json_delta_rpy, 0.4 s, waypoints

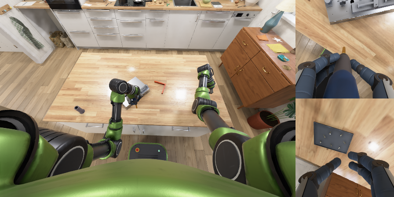R 618 -505 134, 1 -28 -96, 81 56 -16, 14, tips 0 -16 146, 12 15 147, -12 15 147. L 441 103 240, 0 1 -100, 50 -86 -1, 19, tips 0 17 145, 12 -18 146, -12 -20 147. Base. Camera 101 0 876, 50 2 -87, 4 -100 0

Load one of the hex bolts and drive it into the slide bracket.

{"right": {"position": {"x": -0.1, "y": 0.5, "z": 0.3}, "rotation": {"roll": -0.1, "pitch": 0.0, "yaw": 0.0}, "thumb": {"thumb_x": 0.0, "thumb_y": -0.1, "thumb_z": 0.0}, "index": {"index_x": 0.0, "index_y": 0.1, "index_z": 0.0}, "middle": {"middle_x": 0.0, "middle_y": 0.1, "middle_z": 0.0}}, "left": {"position": {"x": -0.1, "y": 0.6, "z": 0.8}, "rotation": {"roll": -0.1, "pitch": 0.0, "yaw": 0.0}, "grip": 0.03, "thumb": {"thumb_x": 0.0, "thumb_y": -27.6, "thumb_z": -14.6}, "index": {"index_x": 0.0, "index_y": 21.9, "index_z": -9.9}, "middle": {"middle_x": 0.0, "middle_y": 25.0, "middle_z": -10.9}}, "base": {"forward": 0.0, "left": -85.1, "turn_left": 0.0}}
